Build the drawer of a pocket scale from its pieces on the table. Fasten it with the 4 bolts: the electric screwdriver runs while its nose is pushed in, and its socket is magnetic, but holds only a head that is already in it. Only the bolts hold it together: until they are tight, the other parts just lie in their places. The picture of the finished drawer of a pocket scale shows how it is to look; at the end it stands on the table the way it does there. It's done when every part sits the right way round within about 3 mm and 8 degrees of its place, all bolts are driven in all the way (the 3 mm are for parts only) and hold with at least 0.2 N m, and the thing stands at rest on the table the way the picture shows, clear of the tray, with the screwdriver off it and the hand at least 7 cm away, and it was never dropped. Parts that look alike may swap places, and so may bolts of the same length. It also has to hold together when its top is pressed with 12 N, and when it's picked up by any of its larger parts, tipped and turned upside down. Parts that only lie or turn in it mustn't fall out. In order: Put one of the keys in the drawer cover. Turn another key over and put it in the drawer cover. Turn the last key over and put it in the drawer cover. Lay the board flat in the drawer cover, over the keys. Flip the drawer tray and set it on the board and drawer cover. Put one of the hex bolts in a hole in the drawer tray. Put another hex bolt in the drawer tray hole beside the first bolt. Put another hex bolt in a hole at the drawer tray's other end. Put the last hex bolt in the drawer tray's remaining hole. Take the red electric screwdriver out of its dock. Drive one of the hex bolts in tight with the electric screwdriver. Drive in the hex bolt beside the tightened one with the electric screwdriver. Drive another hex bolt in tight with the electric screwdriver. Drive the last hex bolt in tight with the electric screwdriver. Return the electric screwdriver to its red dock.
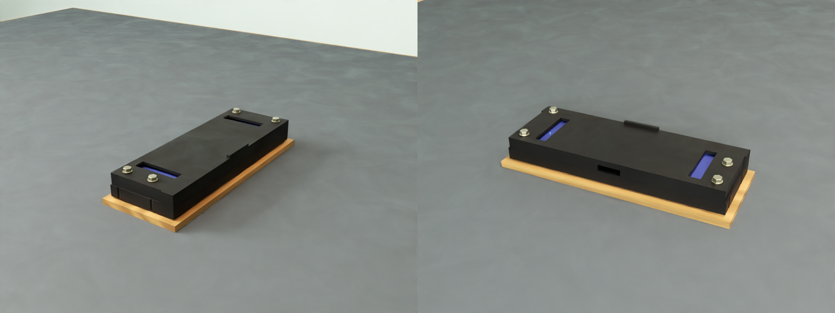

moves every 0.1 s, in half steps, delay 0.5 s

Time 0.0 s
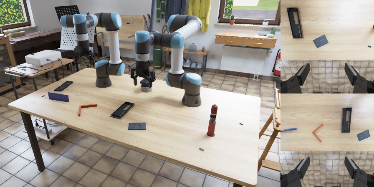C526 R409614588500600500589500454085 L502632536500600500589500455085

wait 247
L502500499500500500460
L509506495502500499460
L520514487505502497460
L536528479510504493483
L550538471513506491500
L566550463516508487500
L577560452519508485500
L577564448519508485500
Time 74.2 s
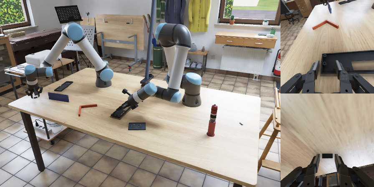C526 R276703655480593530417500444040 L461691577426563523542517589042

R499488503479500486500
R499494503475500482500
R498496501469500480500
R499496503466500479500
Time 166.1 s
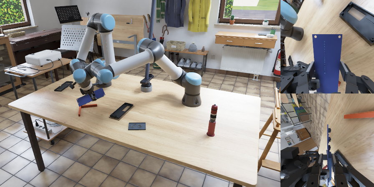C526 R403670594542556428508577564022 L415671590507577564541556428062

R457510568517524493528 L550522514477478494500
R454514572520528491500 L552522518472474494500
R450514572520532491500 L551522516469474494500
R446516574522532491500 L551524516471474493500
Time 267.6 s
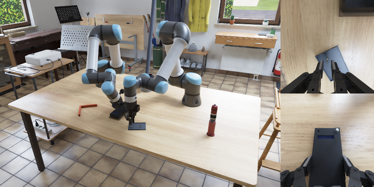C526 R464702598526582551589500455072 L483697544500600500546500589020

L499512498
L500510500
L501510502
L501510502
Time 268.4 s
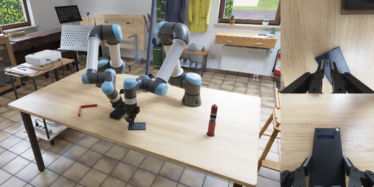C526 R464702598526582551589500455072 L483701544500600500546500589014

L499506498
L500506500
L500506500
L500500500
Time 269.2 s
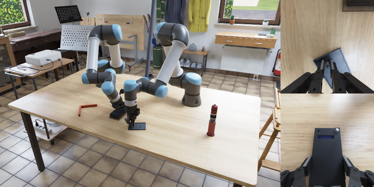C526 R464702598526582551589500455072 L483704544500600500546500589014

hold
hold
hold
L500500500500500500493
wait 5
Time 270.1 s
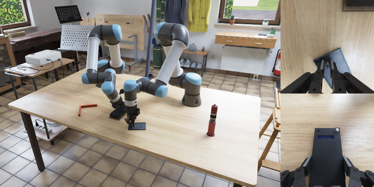C526 R464702598526582551589500455072 L483704544500600500546500589013

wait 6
L500498500
L501496502
L501494502500498500500
L500492500500494500500
L500488500500490500500
L500488500500482500500
L498492501500474500500
L501496502500468500500
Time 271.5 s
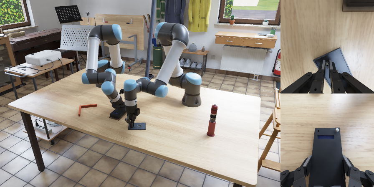C526 R464702598526582551589500455072 L483703544500600500545500589008

L501498502500466500500
L503500501500464500500
L503500501500464500500
L503498501500462500500
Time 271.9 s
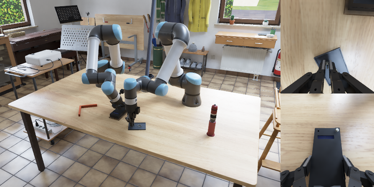C526 R464702598526582551589500455072 L483701544500600500538500592008

L501498502500462500500
L501500502500464500500
L503500501500464500500
L502500499500464500500
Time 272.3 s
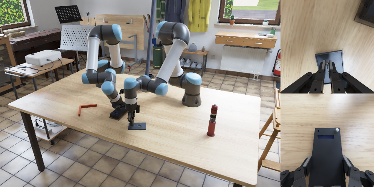C526 R464702598526582551589500455072 L483701544500600500510500599008

L502502499500464500500
L503502501500466500500
L503502501500470500500
L500502500500474500500
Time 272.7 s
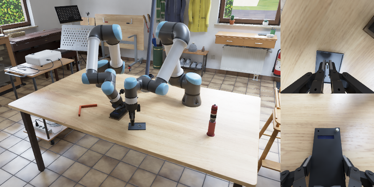C526 R464702598526582551589500455072 L483701545500600500485500599008

L500506500500480500500
L501506502500488500500
L501504502
hold
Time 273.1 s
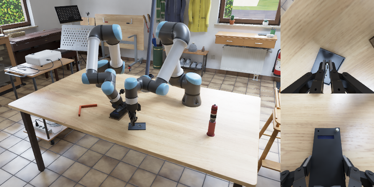C526 R464702598526582551589500455072 L484701545500600500457500590008

hold
hold
hold
hold
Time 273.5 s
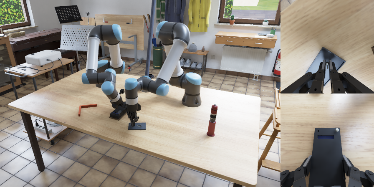C526 R464702598526582551589500455072 L484702545500600500446500584008

hold
L500502500
hold
L500504500
L500506500
L500508500
L502508499
L502508499
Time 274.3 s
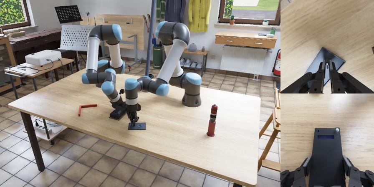C526 R464702598526582551589500455072 L484702545500600500446500584008

L500508500
L500500500
hold
hold
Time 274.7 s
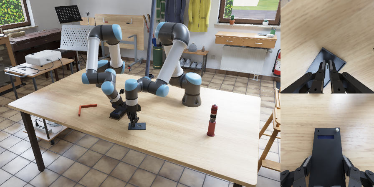C526 R464702598526582551589500455072 L484704545500600501446500584008

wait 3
L500500500500500500512
hold
L500498500
hold
hold
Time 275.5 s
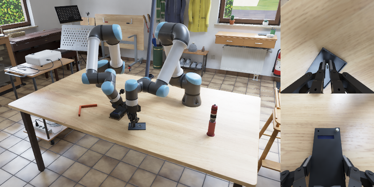C526 R464702598526582551589500455072 L484704545500600500446500584008

hold
hold
hold
hold
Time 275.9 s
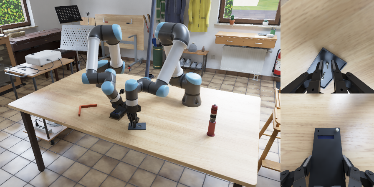C526 R464702598526582551589500455072 L484704545500600501446500584020

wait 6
L500498500
L500490500
L500484500
L500480500502506499500
L498478501503512496500
L498480501504520495500
L498484501506526494500
L500494500510530493500
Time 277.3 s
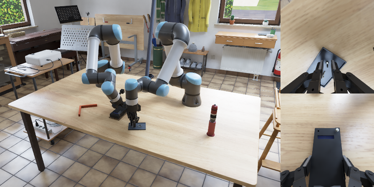C526 R464702598526582551589500455072 L484702545500600500446500584020

L499498498510534493500
L499502498510536493500
L497500499510536493500
L497500499512534493500
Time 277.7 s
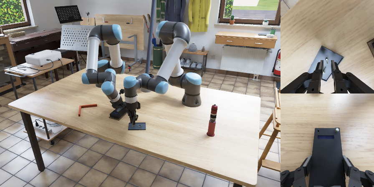C526 R464702598526582551589500455072 L484698545504600503458499591020

L497500499512534493500
L497500499513536495500
L497500499513536495500
L499500498515534494500
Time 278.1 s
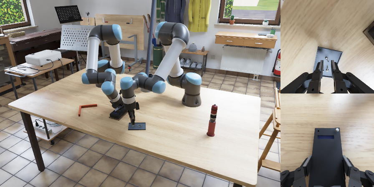C526 R464702598526582551589500455072 L484698545511599509483493598020

L499500498515532494500
L500502500516534496500
L498500501515534499500
L497502499517534498500
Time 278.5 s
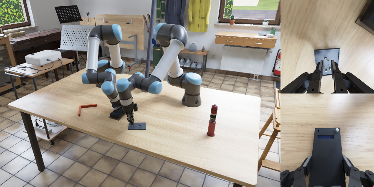C526 R464702598526582551589500455072 L483698545517598514506485599020

L499502498517534498500
L499500498517532498500
L499498498517532498500
L499500498519532497500
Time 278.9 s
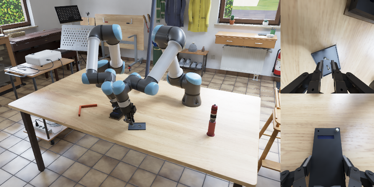C526 R464702598526582551589500455072 L483698545525595520533472590020

L498500501520532499500
L498500501521532500500
L499498498521532500500
L499500498521532500500
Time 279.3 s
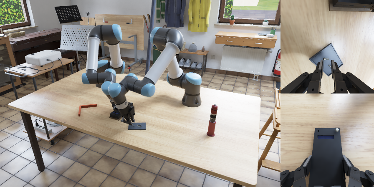C526 R464702598526582551589500455072 L483698544532592525553461575020

L497500499521530500500
L498500501522530499500
L500498500523530501500
L500498500523530501500
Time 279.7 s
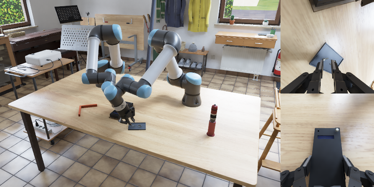C526 R464702598526582551589500455072 L483697544539587530569451553020

L499500498523528501500
L499502498523528501500
L499502498524528503500
L497502499524528503500
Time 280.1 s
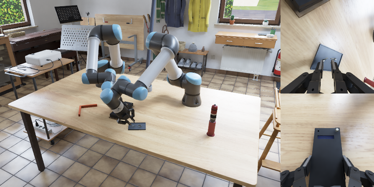C526 R464702598526582551589500455072 L482697544545583534579446527020

L499500498524528503500
L499500498527526504500
L499500498527526504500
L499500498527526504500
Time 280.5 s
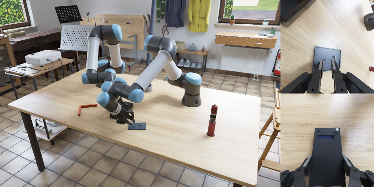C526 R464702598526582551589500455072 L482697544551577538583445500020

L497498499527526504500
L498500501527524504500
L498500501527524504500
L497500499530524505500
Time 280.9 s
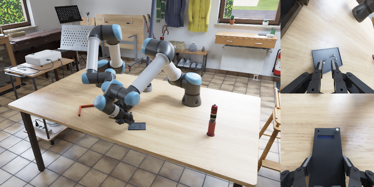C526 R464702598526582551589500455072 L482697543557571541582450472020

L497498499530524505500
L497500499530522505500
L497500499530522505500
L499502498530522505500
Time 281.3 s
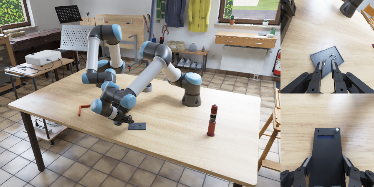C526 R464702598526582551589500455072 L481697543563565543576461448020

L499500498528520506500
L500500500527516504500
L500498500522514504500
L500502500515510503500
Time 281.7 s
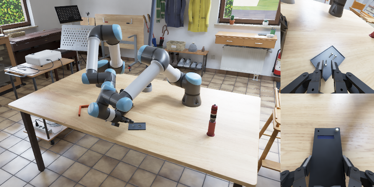C526 R464702598526582551589500455072 L481697543568557546566479428020

L499500498508506502500
hold
hold
hold
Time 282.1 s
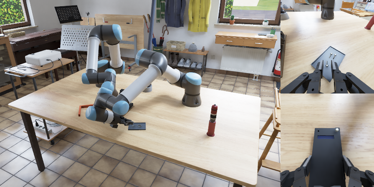C526 R464702598526582551589500455072 L481697543572551547557496418020

hold
hold
hold
hold
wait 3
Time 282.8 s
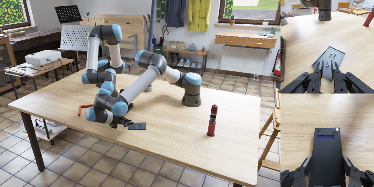C526 R464702598526582551589500455072 L480697543572550547555500416020

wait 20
L500500500502500499494
hold
L501504502500498500500
L503506501
L505506502500498500500
L506506503500496500500
L506508503
L506510503500498500500
L505510504500496500500
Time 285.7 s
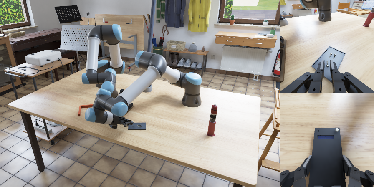C526 R464702598526582551589500455072 L480697543572550548555500416014

L505508504
L505508502
L504506503
L504506503
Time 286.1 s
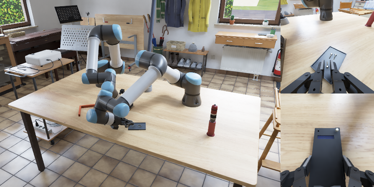C526 R464702598526582551589500455072 L482699543571550549557500418014

L504506503
L504508503
L501508502
L500508500
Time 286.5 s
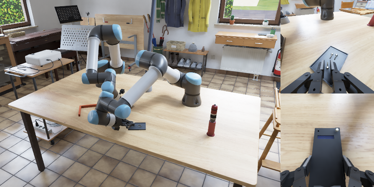C526 R464702598526582551589500455072 L483700544571550551558500419014

L500508500
L500508500
L500500500
hold
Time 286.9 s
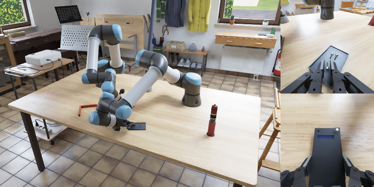C526 R464702598526582551589500455072 L484702545571550551558500419014

hold
hold
hold
hold
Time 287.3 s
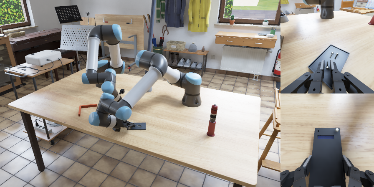C526 R464702598526582551589500455072 L484703545571550551558500419014

hold
hold
L500500500500500500493
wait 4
L500500500500500500497
L500500500500500500505
hold
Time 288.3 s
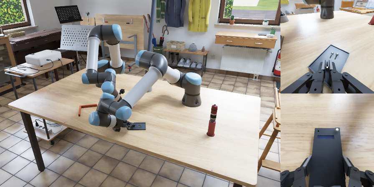C526 R464702598526582551589500455072 L484703545571550551558500419008

hold
hold
hold
hold
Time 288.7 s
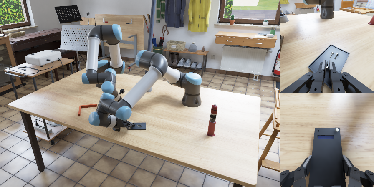C526 R464702598526582551589500455072 L484703545571550551558500419008

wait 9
L500498500
L499494498
L501486497
L502476499
L500468500
L499462503
L504460507498498501500
L514462518493496504500
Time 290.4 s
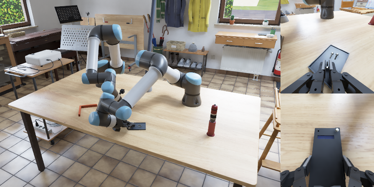C526 R464702598526582551589500455072 L484702544571550551558500419008

L523470531489496508500
L536482547483494516500
L546492561479492520500
L550496569474490523500
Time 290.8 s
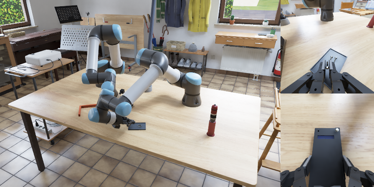C526 R464702598526582551589500455072 L484695545570550551558500419008

L547498572472490524500
L547500575471490527500
L547500575472492524500
L550498573472490524500
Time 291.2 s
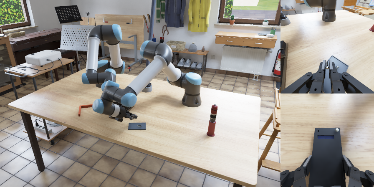C526 R464702598526582551589500455072 L490690553564560548562497421008

L548496574472490524500
L531494572473490526500
L512494570472490524500
L486496568472490524500
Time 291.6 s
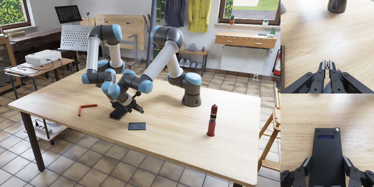C526 R464702598526582551589500455072 L501690569549578538568493427008

L461500564474490523500
L441500559474490523500
L427498555475490525500
L423498555475492525500
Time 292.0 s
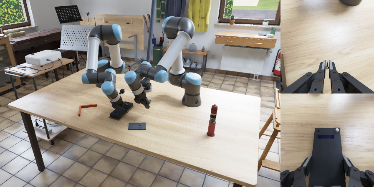C526 R464702598526582552589500455072 L509690585532592524575491434008

L420498558473490526500
L420500554473490526500
L420502549475490525500
L427504546475492522500
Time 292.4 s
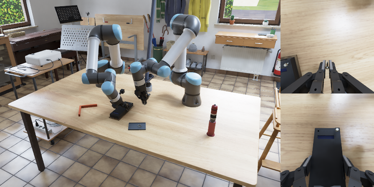C526 R464702598526582552589500455072 L502690597517598507580491441008

L436504541479494520500
L452508532483494516500
L465512523488496511500
L480514513492498506500
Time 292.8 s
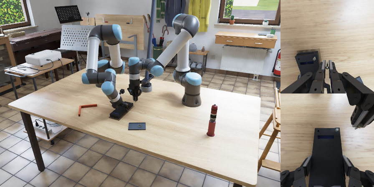C526 R464702598526582552589500455072 L485689609499599488586494448008

L491512505
hold
hold
L500502500
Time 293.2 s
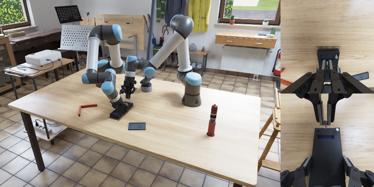C526 R464702598526582552589500455072 L472690617487595472589499454008

hold
hold
hold
hold
